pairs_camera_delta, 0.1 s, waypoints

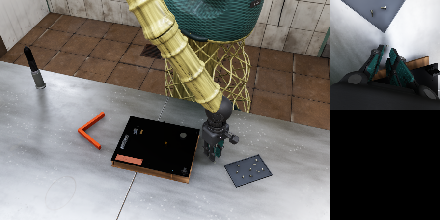R 175 155 1164, 2 69 72, -79 46 -41, 17. Base. Camera 1762, 0 -69 -73

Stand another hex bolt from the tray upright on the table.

position x=+12 y=-2 z=-9 rotation rx=+5.0 ry=-4.3 rz=+2.0 grip=+1 | base forward=+0 left=+0 turn_left=+0.0
